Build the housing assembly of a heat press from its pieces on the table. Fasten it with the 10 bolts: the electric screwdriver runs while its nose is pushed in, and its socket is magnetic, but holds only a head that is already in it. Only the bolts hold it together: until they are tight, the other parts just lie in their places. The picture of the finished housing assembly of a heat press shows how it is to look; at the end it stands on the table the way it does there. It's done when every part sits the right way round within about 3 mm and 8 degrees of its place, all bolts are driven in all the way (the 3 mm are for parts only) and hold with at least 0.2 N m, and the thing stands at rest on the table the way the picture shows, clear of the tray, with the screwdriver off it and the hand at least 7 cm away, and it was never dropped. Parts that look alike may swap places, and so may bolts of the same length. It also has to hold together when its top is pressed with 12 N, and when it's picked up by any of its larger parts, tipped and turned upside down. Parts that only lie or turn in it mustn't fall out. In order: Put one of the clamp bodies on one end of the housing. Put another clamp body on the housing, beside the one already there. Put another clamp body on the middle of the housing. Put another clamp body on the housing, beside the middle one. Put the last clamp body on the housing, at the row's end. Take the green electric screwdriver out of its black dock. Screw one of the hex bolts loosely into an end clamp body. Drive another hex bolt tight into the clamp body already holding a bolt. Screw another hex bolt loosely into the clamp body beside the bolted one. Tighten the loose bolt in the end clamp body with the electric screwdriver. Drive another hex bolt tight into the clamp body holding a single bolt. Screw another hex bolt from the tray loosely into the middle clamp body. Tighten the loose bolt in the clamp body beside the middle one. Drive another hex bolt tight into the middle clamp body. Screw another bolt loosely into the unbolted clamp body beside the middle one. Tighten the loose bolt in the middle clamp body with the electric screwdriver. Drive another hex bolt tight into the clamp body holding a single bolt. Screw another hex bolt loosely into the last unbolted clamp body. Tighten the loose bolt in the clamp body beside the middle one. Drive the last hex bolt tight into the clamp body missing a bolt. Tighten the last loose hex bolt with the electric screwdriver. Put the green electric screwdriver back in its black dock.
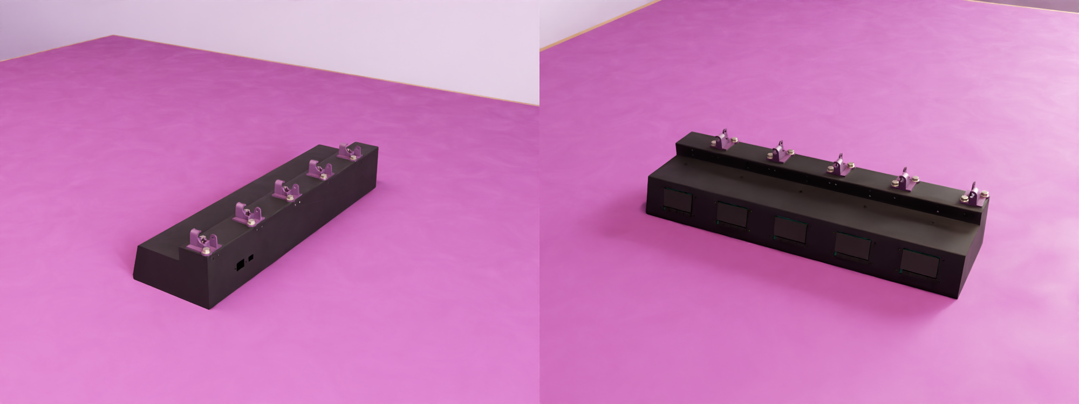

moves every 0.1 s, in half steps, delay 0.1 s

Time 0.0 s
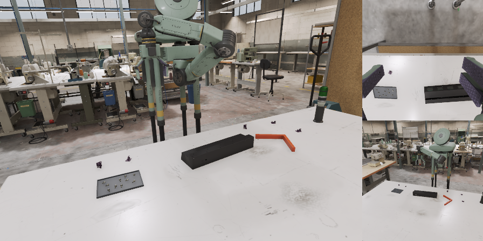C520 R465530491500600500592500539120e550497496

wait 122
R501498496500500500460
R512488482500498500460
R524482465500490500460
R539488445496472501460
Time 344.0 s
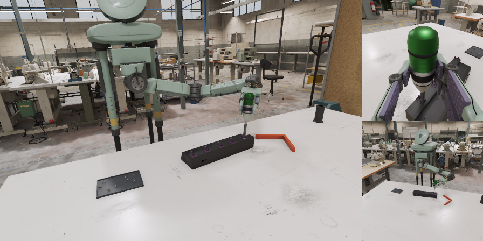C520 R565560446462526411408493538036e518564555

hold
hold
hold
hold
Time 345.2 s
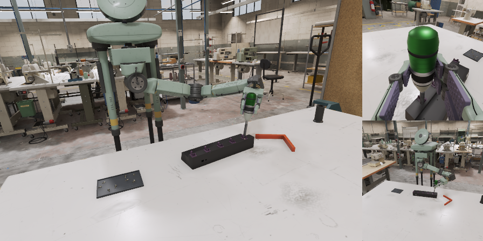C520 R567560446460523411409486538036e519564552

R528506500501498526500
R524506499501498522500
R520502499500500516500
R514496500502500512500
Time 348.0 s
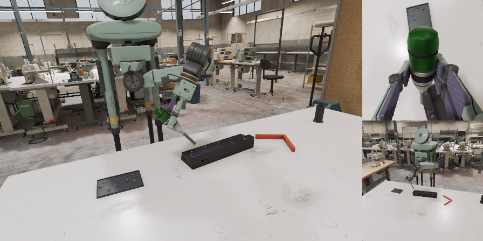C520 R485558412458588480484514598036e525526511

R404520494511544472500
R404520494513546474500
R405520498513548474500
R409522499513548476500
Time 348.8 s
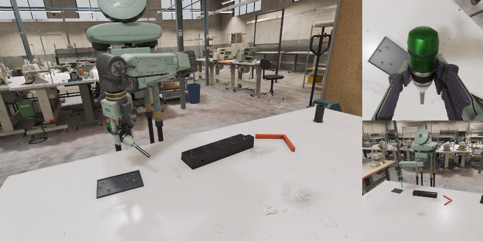C520 R442569410496598518555487582036e502514469

R414534503518554480500e399504418
R422542504520552483500e397494433
R436546502517538488500e411496451
R450544502509522493500
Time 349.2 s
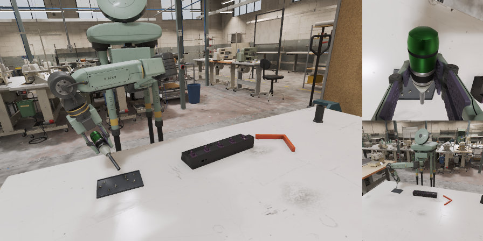C520 R423578411521593529580466550036e479514451

R470536502502510498500
R484528500
R494516501500500502500
hold
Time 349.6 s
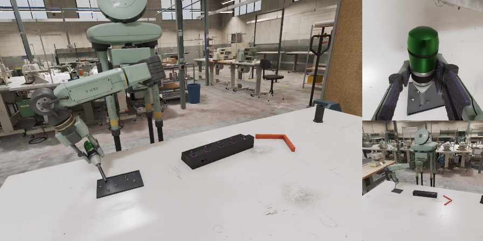C520 R415586411528591530583461540036e471517446

R500498500
hold
hold
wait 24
R501500496
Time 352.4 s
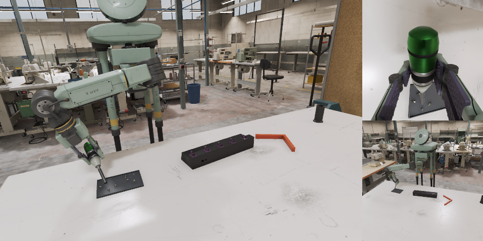C520 R415587411527591530583462540036e471518446

R506506487
R510510481500498498500
R508510483
R507506489500500500500
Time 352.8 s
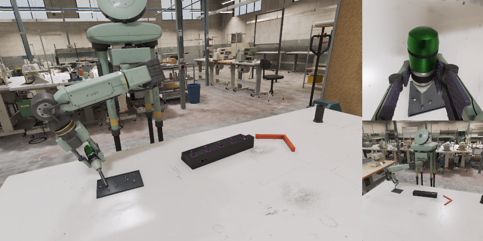C520 R417589408528591531583461541036e470519445

R503502494
hold
hold
hold
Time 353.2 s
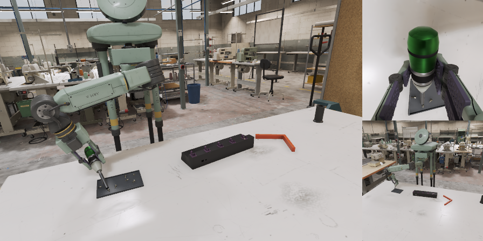C520 R417590407528591530583461541036e470520445

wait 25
R502500500
R504500498
R505498493
R505498491
R503500494
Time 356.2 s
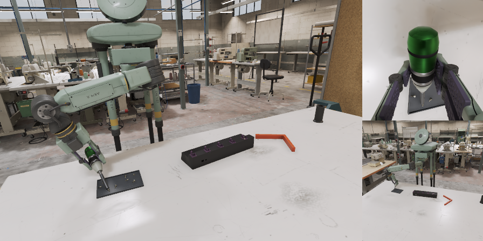C520 R418589406528591530583461541036e470520445

R501500496
R502498498
R504498499
R506498499
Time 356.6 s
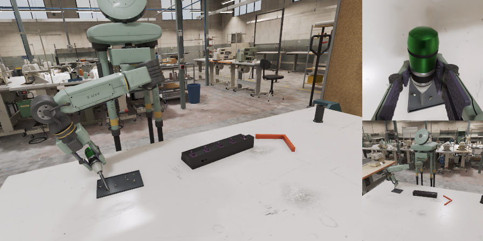C520 R418589405528591530583461541036e470520445

hold
R501498496
hold
R501500496
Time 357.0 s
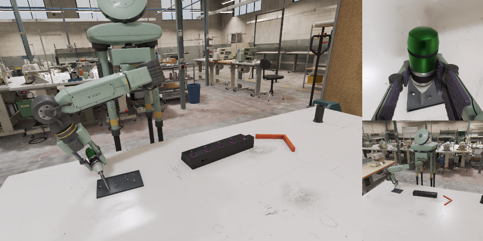C520 R419589405528591531583461541036e470520445

R503500492
R505498491
R503498496
R502500498
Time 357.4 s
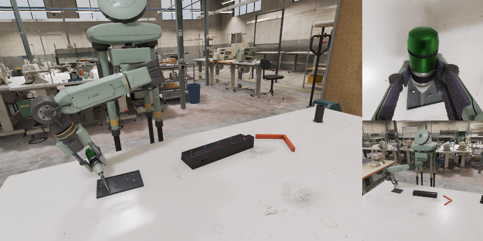C520 R420589403528591531583461541036e470520445

R502500498
R503500496
hold
R504500498
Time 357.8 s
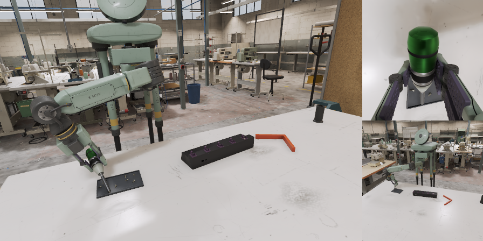C520 R420589403528591531583461541036e470520445

R504500498
hold
R500498500
R498496502
R495494507
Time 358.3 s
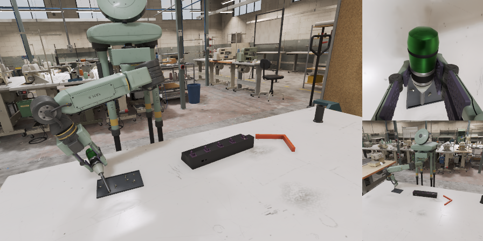C520 R420589403528591531583461540036e470520445

R489492511500498502500
R488494514498498502500
R492498513
R495498507
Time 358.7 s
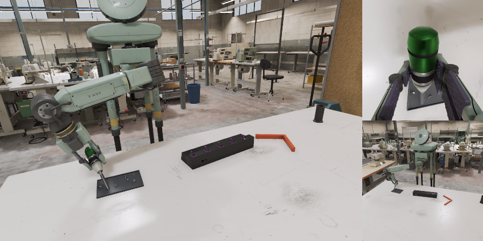C520 R419589405526591531583462541036e470520445

hold
R498498500
hold
hold
hold
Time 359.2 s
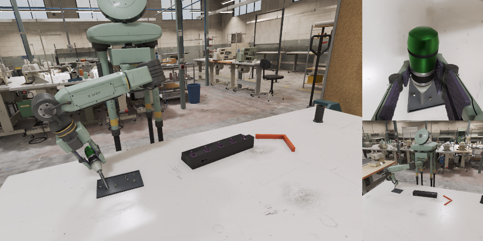C520 R418589406526592530583462542036e471520445

hold
hold
hold
hold
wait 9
